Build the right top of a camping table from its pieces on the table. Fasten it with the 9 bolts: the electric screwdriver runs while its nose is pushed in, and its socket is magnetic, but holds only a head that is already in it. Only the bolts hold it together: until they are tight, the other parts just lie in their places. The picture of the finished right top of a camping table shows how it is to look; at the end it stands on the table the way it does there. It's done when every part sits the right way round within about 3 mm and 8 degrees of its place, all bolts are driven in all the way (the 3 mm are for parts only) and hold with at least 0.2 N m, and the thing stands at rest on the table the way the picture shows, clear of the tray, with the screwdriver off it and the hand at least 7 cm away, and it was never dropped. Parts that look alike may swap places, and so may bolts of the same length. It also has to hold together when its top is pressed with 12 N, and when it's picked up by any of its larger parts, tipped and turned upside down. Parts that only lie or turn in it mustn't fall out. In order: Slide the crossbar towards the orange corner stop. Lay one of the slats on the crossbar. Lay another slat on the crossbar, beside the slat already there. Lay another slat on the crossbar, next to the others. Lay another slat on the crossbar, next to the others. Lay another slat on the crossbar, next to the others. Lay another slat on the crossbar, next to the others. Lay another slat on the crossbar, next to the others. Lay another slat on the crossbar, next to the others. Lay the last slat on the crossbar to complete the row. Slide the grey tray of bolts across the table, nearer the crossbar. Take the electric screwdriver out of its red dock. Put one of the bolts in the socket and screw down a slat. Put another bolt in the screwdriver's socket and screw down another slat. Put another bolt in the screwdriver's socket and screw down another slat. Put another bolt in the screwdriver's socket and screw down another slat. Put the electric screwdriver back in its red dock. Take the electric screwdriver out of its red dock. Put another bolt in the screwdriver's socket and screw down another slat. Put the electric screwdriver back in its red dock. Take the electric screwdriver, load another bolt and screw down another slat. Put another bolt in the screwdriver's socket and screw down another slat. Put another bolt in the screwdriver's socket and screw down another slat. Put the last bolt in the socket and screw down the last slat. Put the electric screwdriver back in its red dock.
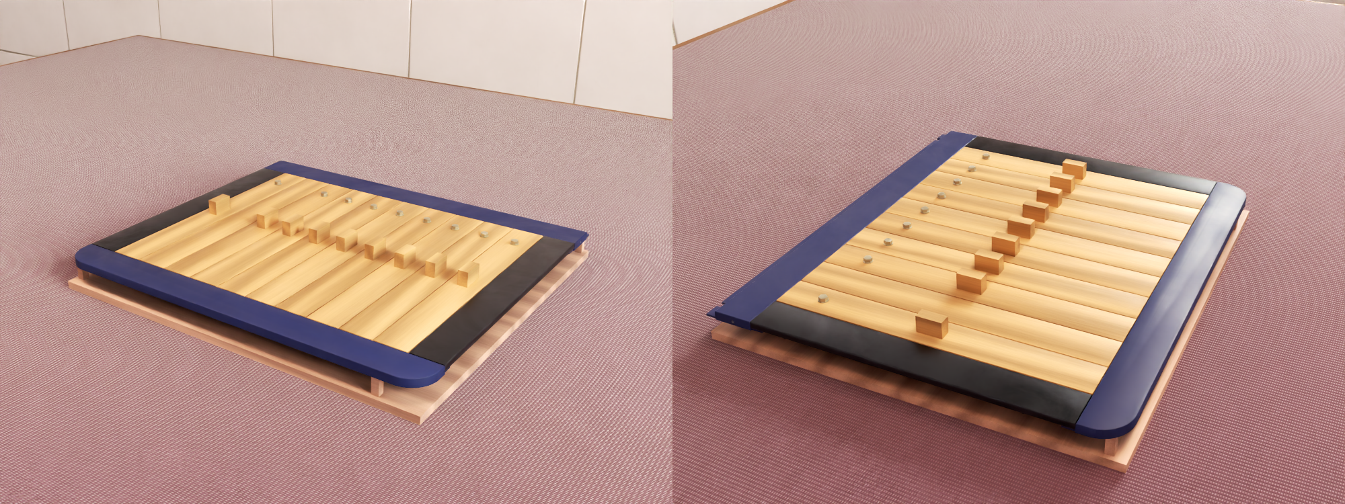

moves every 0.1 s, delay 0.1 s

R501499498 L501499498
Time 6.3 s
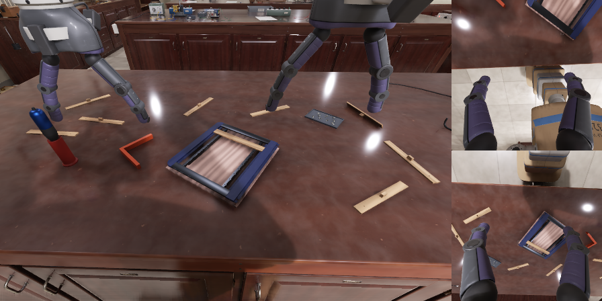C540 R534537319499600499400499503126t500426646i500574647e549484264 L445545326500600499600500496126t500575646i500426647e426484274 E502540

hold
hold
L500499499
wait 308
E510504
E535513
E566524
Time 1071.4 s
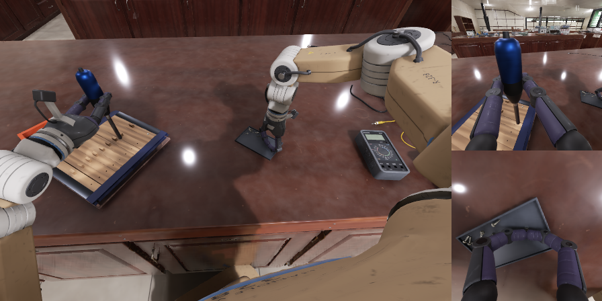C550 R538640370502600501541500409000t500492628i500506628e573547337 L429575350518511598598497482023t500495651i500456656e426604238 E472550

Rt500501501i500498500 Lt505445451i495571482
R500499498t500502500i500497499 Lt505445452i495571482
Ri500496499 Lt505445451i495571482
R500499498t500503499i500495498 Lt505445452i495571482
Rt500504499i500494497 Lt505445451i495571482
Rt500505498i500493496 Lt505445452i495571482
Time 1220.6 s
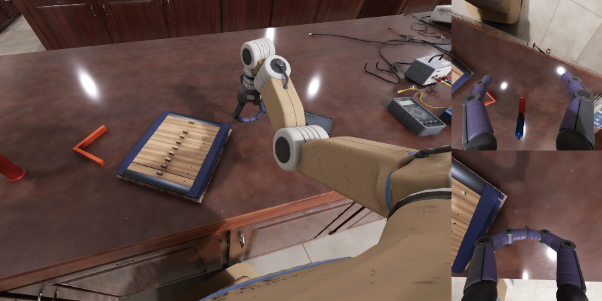C550 R520621382500600501596500527000t500494630i500505630e539585321 L372574276500600501421500439124t500571646i500430646e382497221 E472550

E549500
E584500
E615500
E633500
E634500
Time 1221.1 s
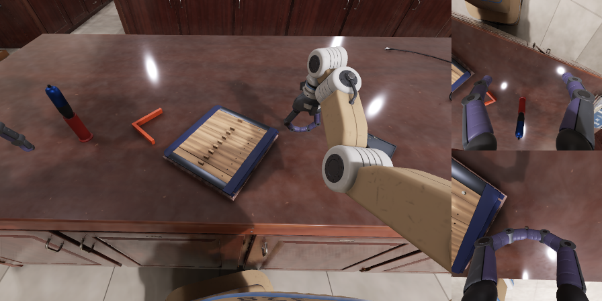C550 R570621365500600501600500492000t500494630i500505630e567585301 L395574317500600501405500470124t500571646i500430646e385497262 E492550

E619500
E589500
hold
hold
hold
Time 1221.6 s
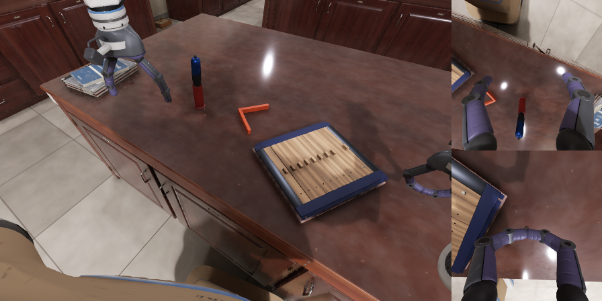C550 R626621312501600501582500443000t500494630i500505630e592585258 L451574357500600501402500521124t500571646i500430646e414497315 E522550

hold
hold
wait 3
L501500501500498499500
L502501504499496497500t500499500i500502500
L505504511498492493500t500496501i500505501
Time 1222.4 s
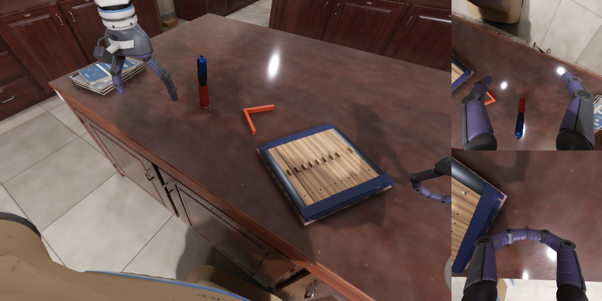C550 R627621311501600501582500442000t500494630i500505630e592585257 L452574359502600500402502520123t500570646i500430647e415498316 E523550

L507508518497487489500t500493502i500511503
L511512524496480484500t500499500i500499500
L513515530494475480500i500497499
L514517533493472478500t500503499
L514519535493470476500
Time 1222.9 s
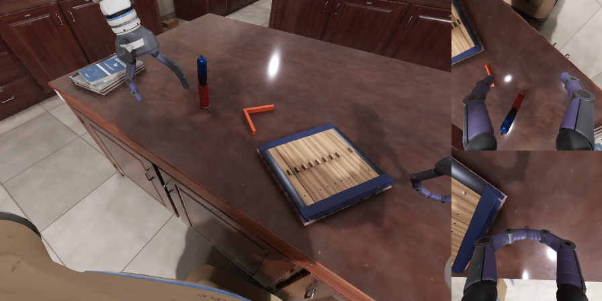C550 R627621311501600501582500442000t500494630i500505630e592585257 L458581373531595496406530482119t500568646i500433647e413511323 E523550

L513520533494469475500
L513519530495469474500
L512518525496469473500
L511517522497469472500
L510514517498469472500
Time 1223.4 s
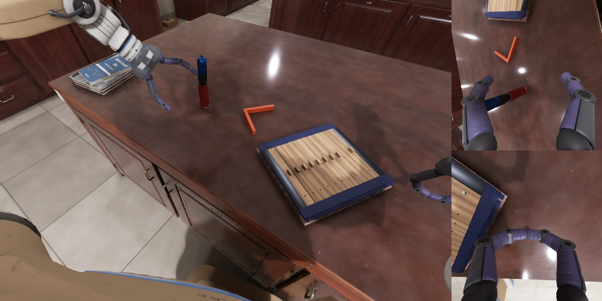C550 R627621310501600501582500442000t500494630i500505630e592585257 L465592388568572515451559436120t500569646i500432647e398534323 E523550

L509512513499469472500
L508509509499469472500
L507507505499470472500
L507505503498470472500
L508505502496470471500
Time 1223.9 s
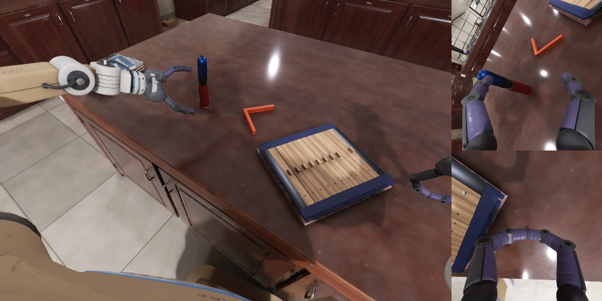C550 R627621311501600501582500442000t500494630i500505630e592585257 L469598394577542549514564424120t500569646i500432647e386550315 E523550

L509505503495469471500
L511505504494469472500e516530504
L512504505493469472500
L512505507493469472500
L512506510493471474500
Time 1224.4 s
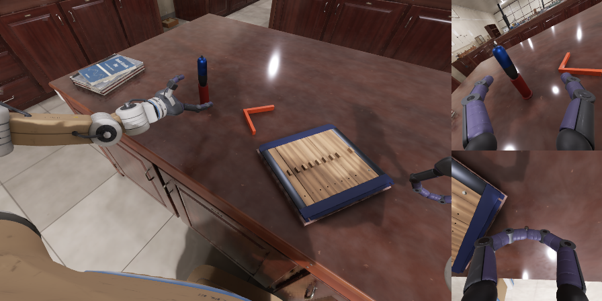C550 R627621311501600501582500442000t500494630i500505630e592585257 L473602397554517582576532443120t500569646i500432647e390565314 E523550

L513505514494474478500
L513503519496480483500e544525511
L512501523498486488500
L510498525499491493500
L508498524
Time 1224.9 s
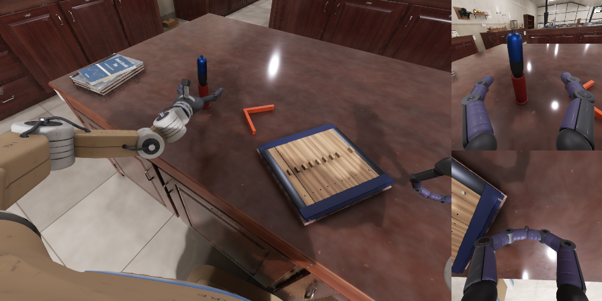C550 R627621311501600501582500442000t500494630i500505630e592585257 L478605407527512596596501473120t500569646i500432647e409579318 E523550

L506497518
L504497512
L503497505
L501498501
hold
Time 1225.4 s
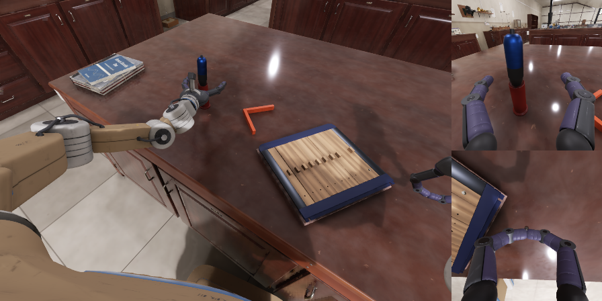C550 R627621311501600501582500442000t500494630i500505630e592585257 L480605415525512596597500475120t500569646i500432647e416580320 E523550

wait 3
Le504510495
Le506519489
Le508523486
L500498499e510522486
Le513522485
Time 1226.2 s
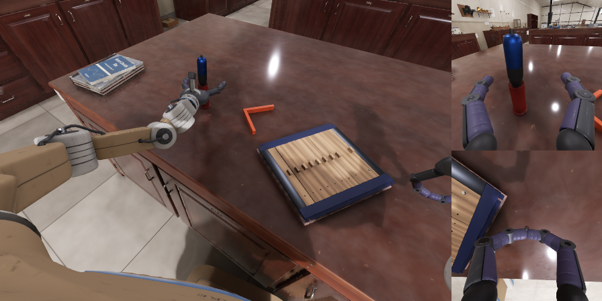C550 R627621311501600501582500442000t500494630i500505630e592585257 L480605415525512596597500475120t500569646i500432647e418588315 E523550

Le515521484
Le516519484
Le519518484
Le521517484
Le523516484
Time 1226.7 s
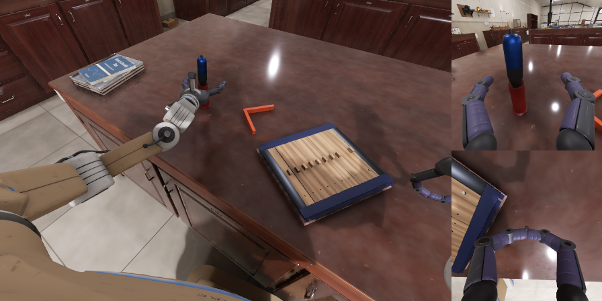C550 R627621311501600501582500442000t500494630i500505630e592585257 L480605415525512596597500475120t500569646i500432647e424597308 E523550

Le525514485
Le526511486
Le519506491
hold
L499498499
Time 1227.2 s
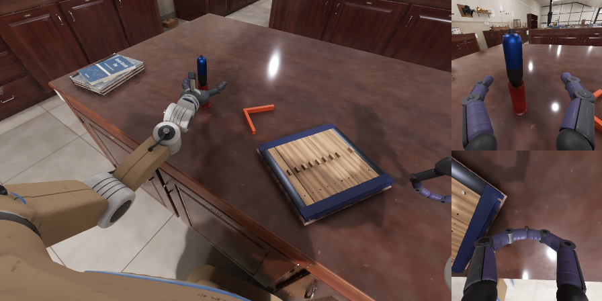C550 R627621311501600501582500442000t500494630i500505630e592585257 L480605415525512596597500475120t500569646i500432647e434603300 E523550

hold
hold
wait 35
L501498501
L501498505501500500500
L502498510
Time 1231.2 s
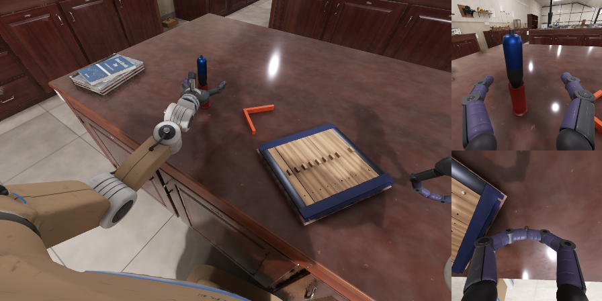C550 R627621311501600501582500442000t500494630i500505630e592585257 L480605416525512596597500475120t500569646i500432647e435603300 E523550

L503498513
L504498514
L504497513
L502498511
L501498507
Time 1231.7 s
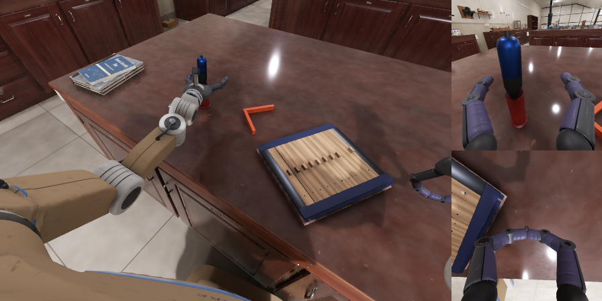C550 R627621311501600501582500442000t500494630i500505630e592585257 L482604423525511596597500475120t500569646i500432647e439599305 E523550

hold
hold
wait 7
Lt500493503i500505502
Lt500463509i500516507
Lt500435506i500541510
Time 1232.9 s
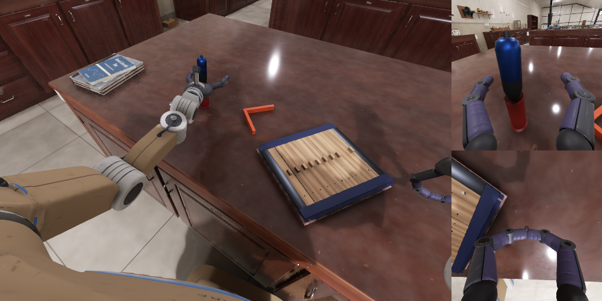C550 R627621311501600501582500442000t500494630i500505630e592585257 L482604424525511596597500475118t500567647i500433647e440598307 E523550

Lt500417490i500551507
Lt500428476i500538503
L503499498t500455477i500527500
Lt500461477i500532500
Lt500463477i500540500
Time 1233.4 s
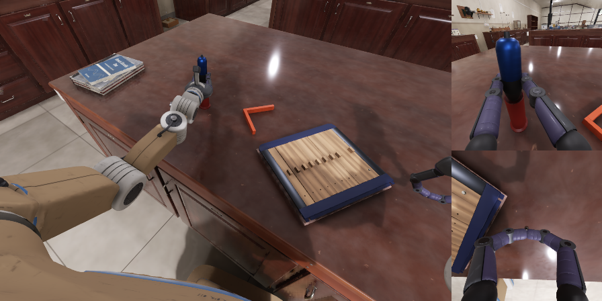C550 R627621311501600501582500442000t500494630i500505630e592585257 L483604424525511596597500475029t500492650i500447655e440598307 E523550

Lt500460472i500548499
L496499499501500500500t500458470i500553498
Lt500456467i500557497
Lt500453463i500563495
Lt500451460i500567493
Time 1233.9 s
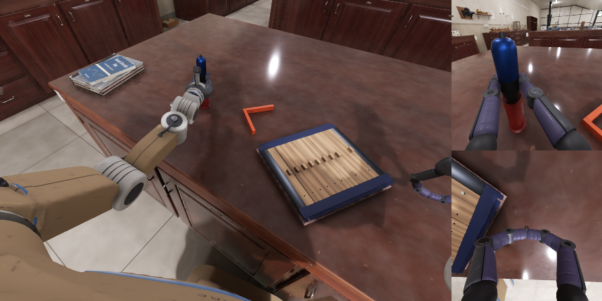C550 R627621311501600501582500442000t500494630i500505630e592585257 L483604424525510596597500474028t500491650i500446655e440598307 E523550

Lt500452461i500570491
Lt500450458i500574488
hold
L497498499t500448456
L498496499i500574486
L498492499t500447454
L498486498
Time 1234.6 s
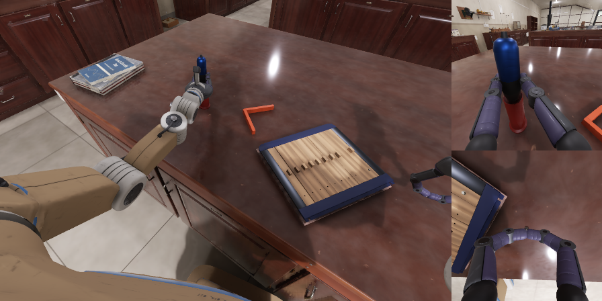C550 R627621311501600501582500442000t500494630i500505630e592585257 L483604424525511596597500475027t500493651i500449656e440598307 E523550

L498478498t500447452i500575485
L499471498
L499465499t500446451i500576484
L499462499
L500460499t500446449i500576483
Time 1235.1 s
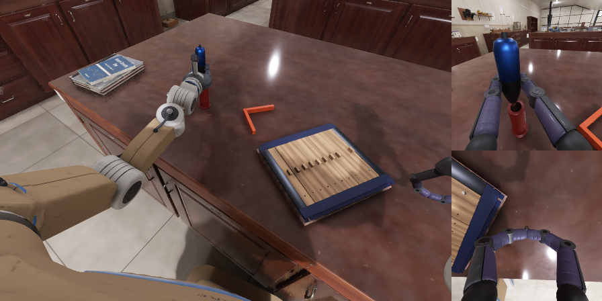C550 R627621310501600501582500442000t500494630i500505630e592585257 L482592424525510596597500475026t500493651i500450656e439597308 E523550

L500459499t500446450i500575484e499489512
L500462499t500446449i500576483
L500467498t500446450i500575484
L500474498t500446449i500576483
L500481499t500446450i500575484
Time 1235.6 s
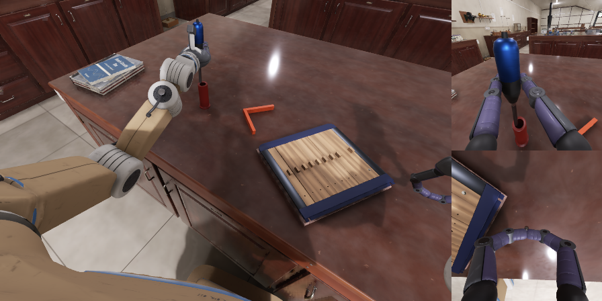C550 R627621310501600501582500442000t500494630i500505630e592585257 L483575424525510596597500475026t500493651i500450656e439593312 E523550

L500489499t500446449i500576483
Lt500446450i500575484
Lt500446449i500576483
Lt500446450i500575484
Lt500446449i500576483
Lt500446450i500575484
Lt500446449i500576483
Lt500446450i500575484
Lt500446449i500576483
Lt500446450i500575484
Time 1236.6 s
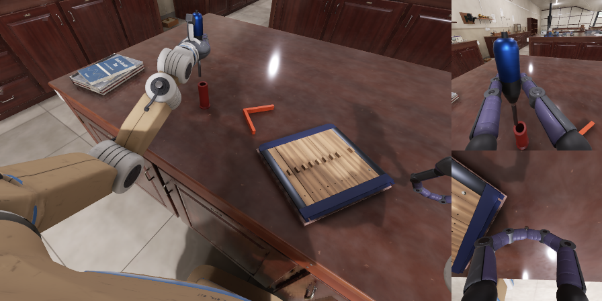C550 R627621310501600501582500442000t500494630i500505630e592585257 L483571424525510596597500475026t500493651i500450656e439592313 E523550

Lt500446449i500576483
Lt500446450i500575484
Lt500446449i500576483
Lt500446450i500575484
Lt500446449i500576483
Lt500446450i500575484
Lt500446449i500576483
Lt500446450i500575484
Lt500446449i500576483
Lt500446450i500575484
Lt500446449i500576483
Lt500446450i500575484
Lt500446449i500576483
Lt500446450i500575484
Lt500446449i500576483
Lt500446450i500575484
Lt500446449i500576483
Lt500446450i500575484
Lt500446449i500576483
Lt500446450i500575484
Lt500446449i500576483
Lt500446450i500575484
Lt500446449i500576483
Lt500446450i500575484
Lt500446449i500576483
Lt500446450i500575484
Lt500446449i500576483
Lt500446450i500575484
Lt500446449i500576483
Lt500446450i500575484
Lt500446449i500576483
Lt500446450i500575484 E494500
Lt500446449i500576483 E471500
Lt500446450i500575484 E439500
Lt500446449i500576483 E410500
L500497498t500446450i500575484 E398500
Lt500446449i500576483 E407500
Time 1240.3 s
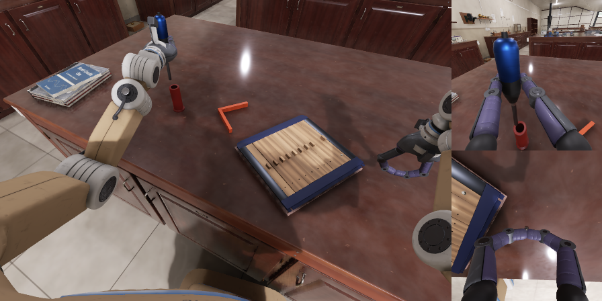C550 R604621340501600501593500464000t500494630i500505630e583585279 L436571414501510599600500499026t500493651i500450656e421592296 E508550

Lt500446450i500575484 E435500
Lt500446449i500576483
Lt500446450i500575484
Lt500446449i500576483
Lt500446450i500575484
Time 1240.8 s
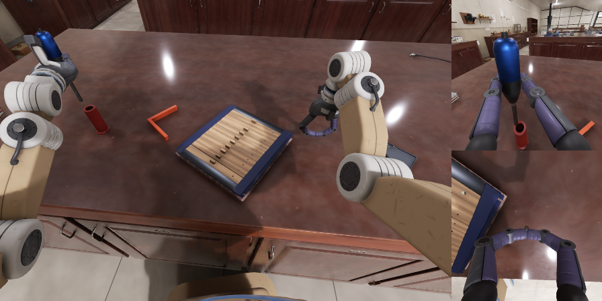C550 R570621365500600501600500492000t500494630i500505630e567585301 L388571390473510596596500527026t500493651i500450656e407592272 E492550

Lt500446449i500576483
Lt500446450i500575484
Lt500446449i500576483
Lt500446450i500575484
Lt500446449i500576483
Lt500446450i500575484
Lt500446449i500576483
Lt500446450i500575484
Lt500446449i500576483
Lt500446450i500575484
Lt500446449i500576483
Lt500446450i500575484
Lt500446449i500576483
Lt500446450i500575484
Lt500446449i500576483
Lt500446450i500575484
Lt500446449i500576483
Lt500446450i500575484
Lt500446449i500576483
Lt500446450i500575484
Lt500446449i500576483
Lt500446450i500575484
Lt500446449i500576483
Lt500446450i500575484
Lt500446449i500576483
Lt500446450i500575484
Lt500446449i500576483
Lt500446450i500575484
Lt500446449i500576483
Lt500446450i500575484
Lt500446449i500576483
Lt500446450i500575484
Lt500446449i500576483
Lt500446450i500575484
Lt500446449i500576483
Lt500446450i500575484
Lt500446449i500576483
R499498501501500500500 L502498499t500446450i500575484
R498497503503500499500 L504498498499501500500t500446449i500576483
R496496507505499498500 L507498498499501499500t500446450i500575484
R494495510508498498500 L509498497t500446449i500576483
R492494515510498497500 L514499497499502498500t500446450i500575484
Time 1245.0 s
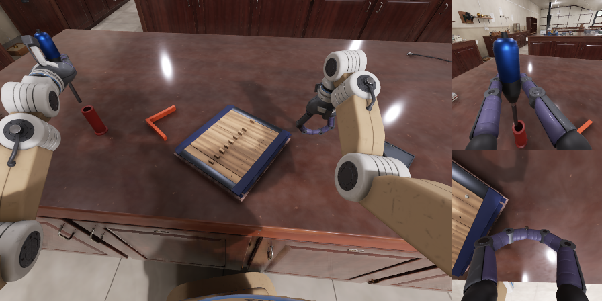C550 R568620368502600506600498493000t500494630i500505630e566585301 L390571389474512596596499527026t500493651i500450656e408592272 E492550

R490493518512497497500 L518499496499503498500t500446449i500576483
R486491522515496497500 L522500495499503497500t500446450i500575484
R483491523516495497500 L526500495499503497500t500446449i500576483
R480491523516495497500 L530500495498503496500t500446450i500575484e509502501
R478491521516494498500 L531501495498504496500t500446449i500576483
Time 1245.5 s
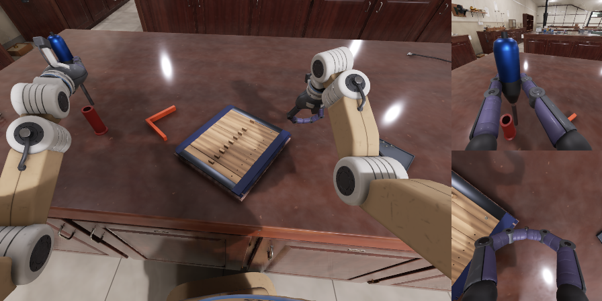C550 R562617378507596527600494498000t500494630i500505630e566586300 L399572388478514597597495522026t500493651i500450656e411594272 E492550

R476492519517493499500 L530501494498504496500t500446450i500575484
R473494516516493500500 L531501494498504496500t500446449i500576483
R471494514515492500500 L532500494498504496500t500446450i500575484
R469494512514491501500 L533501495498504496500t500446449i500576483
R467495509514491502500 L532501495498504496500t500446450i500575484
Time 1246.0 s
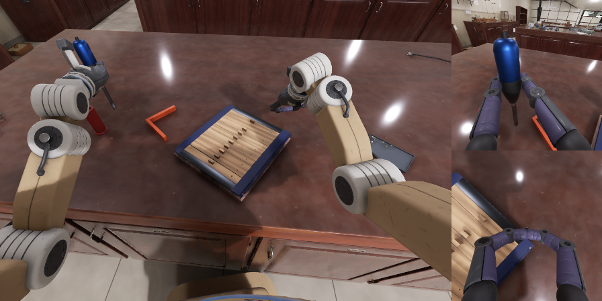C550 R547614389504584555599490509000t500494630i500505630e566589298 L417574385487520597598488516026t500493651i500450656e419596271 E492550

R465496506514490502500 L532502494498505496500t500446449i500576483e511501501
R463497504513489503500 L531501494498505496500t500446450i500575484
R462498501512489503500e500505496 L530501494498504496500t500446449i500576483
R461498498511488504500 L531501495498504496500t500446450i500575484
R460499494511488505500 L532502495498504496500t500446449i500576483
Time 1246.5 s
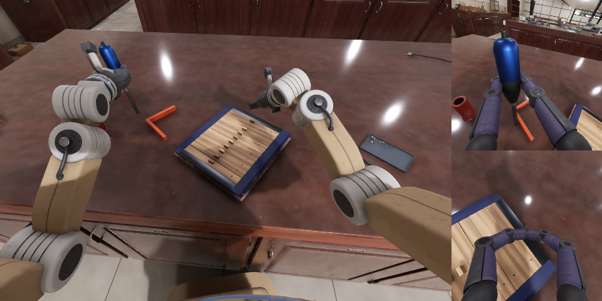C550 R530613393491571570597490522000t500494630i500505630e565592296 L432575383495524597598481509026t500492651i500450656e424597271 E492550

R459500490510487505500 L533501495499504496500t500446450i500575484
R459501487509487505500 L533502494499504496500t500446449i500576483
R459503484508487506500e497507492 L531501494498504496500t500446450i500575484
R460505482508487506500 L530501494498504496500t500446449i500576483e511498501
R460507479507486506500t500502500 L532501494498504496500t500446450i500575484
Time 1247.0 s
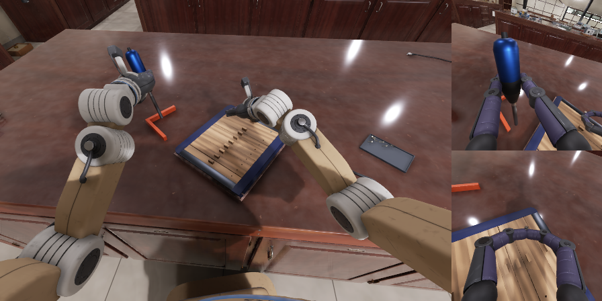C550 R508614389469557576590492542000t500494630i500505630e564596291 L448577381504527596596474503026t500492651i500450656e431598271 E492550

R463507477505487506500 L530501495498504496500t500446449i500576483
R464508475504487506500 L529501495498504496500t500446450i500575484
R466509474504487506500 L526501495498504497500t500446449i500576483
R471508476503489505500 L521500495499503497500t500446450i500575484
R476507478503491505500 L518500496499502498500t500446449i500576483e506498501
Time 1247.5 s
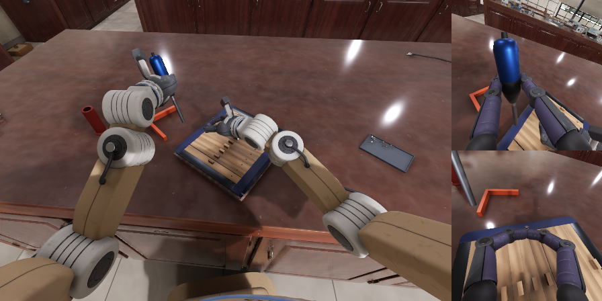C550 R488618377447546571579496561000t500494630i500505630e561601285 L464579379513530595594467498026t500492651i500450656e438597270 E492550

R481506482502492504500 L514499497499502498500t500446450i500575484
R486504486501494503500 L510498498t500446449i500576483e498498503
R491502490500496502500 L507499498500501499500t500446450i500575484
R495501494 L503499498t500446449i500576483e494499503
R498499497501499500500i500494496 L502498498t500446450i500575484
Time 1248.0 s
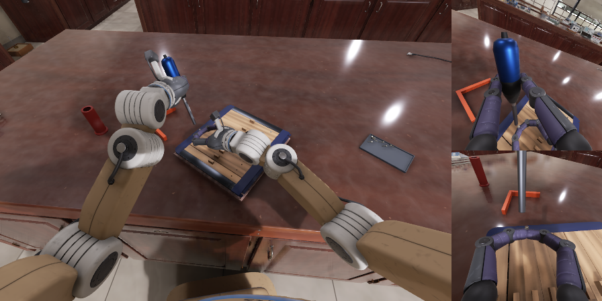C550 R479621369436540565571499570000t500494630i500505630e560603281 L470580378517530594593464495026t500492651i500450656e439597271 E492550

Lt500446449i500576483
Lt500446450i500575484
Lt500446449i500576483
Lt500446450i500575484
Lt500446449i500576483
Lt500446450i500575484
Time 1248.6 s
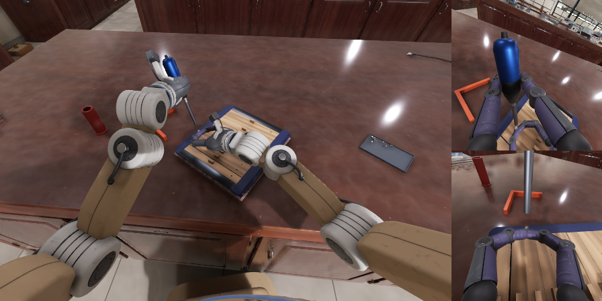C550 R478622369435540565570499571000t500494630i500504630e560603281 L471580378517530594593463495026t500492651i500450656e438597271 E492550

Lt500446449i500576483
Lt500446450i500575484
Lt500446449i500576483 B499496500
Lt500446450i500575484 B497487500
Lt500446449i500576483 B495475500
Lt500446450i500575484 B492463499
Lt500446449i500576483 B490452499
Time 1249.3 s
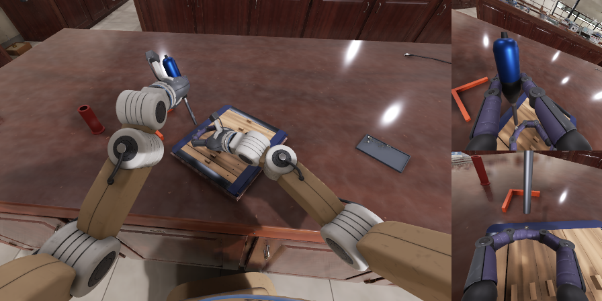C550 R479622368435540565570498571000t500495630i500504630e564604280 L472580378517530594593463495026t500492650i500450656e442597271 E492550

Lt500446450i500575484 B488444499
Lt500446449i500576483 B487440499
Lt500446450i500575484 B486438499
Lt500446449i500576483 B487439499
Lt500446450i500575484 B488444499
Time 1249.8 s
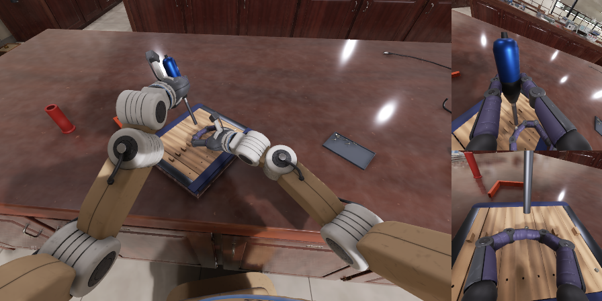C550 R478622368435539565570499571000t500495630i500504630e560603281 L471580378517530594593463495026t500492651i500450656e438597271 E492550

Lt500446449i500576483 B489451499
Lt500446450i500575484 B492461499
L496498498t500446449i500576483 B494471499
Lt500446450i500575484 B497486500
Lt500446449i500576483
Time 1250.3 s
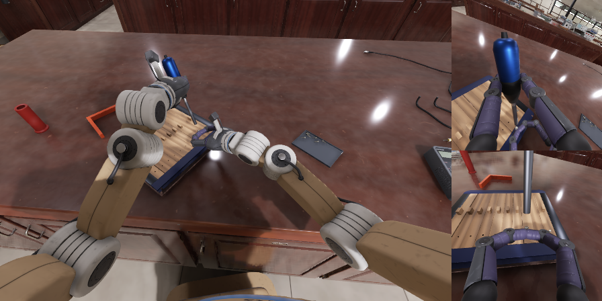C550 R478622369435539565570499571000t500495630i500504630e559603281 L470580378517530594593464495026t500492651i500450656e437597271 E492550

Lt500446450i500575484
Lt500446449i500576483
Lt500446450i500575484
Lt500446449i500576483
Lt500446450i500575484
